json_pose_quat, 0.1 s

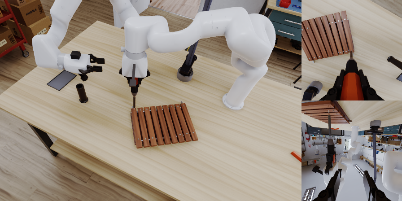R 395 -352 246, -40 92 -2, -92 -40 -5, 52. L 423 -144 267, -1 -1 -100, 40 -92 1, 30. Camera 958 134 887, -59 -21 -78, -42 90 8
{"right": {"position": [0.395, -0.352, 0.246], "rotation": [0.400, -0.606, 0.377, 0.576], "gripper": 0.052}, "left": {"position": [0.423, -0.144, 0.267], "rotation": [0.004, 0.979, 0.205, -0.005], "gripper": 0.030}}

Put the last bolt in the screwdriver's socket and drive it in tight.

{"right": {"position": [0.396, -0.353, 0.248], "rotation": [0.389, -0.591, 0.385, 0.593]}, "left": {"position": [0.423, -0.144, 0.268], "gripper": 0.000}}
